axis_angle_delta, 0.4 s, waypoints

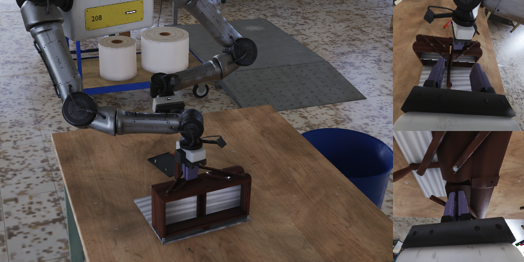R 468 36 179, 0 0 -100, 100 -6 0, 5. L 309 84 273, 90 -26 -36, -27 -96 0, 54. Base. Camera 1778 -906 1174, -71 52 -46, 58 81 2

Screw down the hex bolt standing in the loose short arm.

right position: 0.1 0.1 0.0; rotation: 0.01 0.00 1.00 26.8; gripper: 2.0
left position: 0.0 0.0 0.0
base: 0.0 0.0 0.0
